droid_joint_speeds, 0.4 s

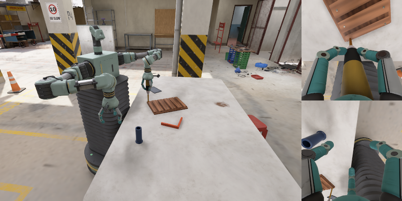R joints 102 66 -98 118 -120 110 20, 410 -340 169, -1 0 -100, -100 7 1, 96, tips 0 -56 147, 48 28 147, -49 28 147. L joints 95 48 -92 135 -121 105 17, 365 183 154, 4 -4 -100, 80 -60 6, 30, tips 0 22 145, 19 -11 145, -21 -14 146. Torso joints 306. Base. Camera 981 -919 702, -42 78 -47, 88 47 0

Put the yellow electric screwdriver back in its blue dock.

[0.00, 0.00, 0.00, 0.00, 0.00, 0.00, 0.00, 0.32, 0.000, 0.000, 0.000, 0.000, 0.000, 0.000, 0.000, 0.000, 0.000, 0.05, -0.09, -0.01, -0.07, 0.05, 0.07, -0.02, 0.90, 0.000, 0.000, 0.000, 0.000, 0.000, 0.000, 0.000, 0.000, 0.000, 0.000, 0.000, 0.000, 0.000]
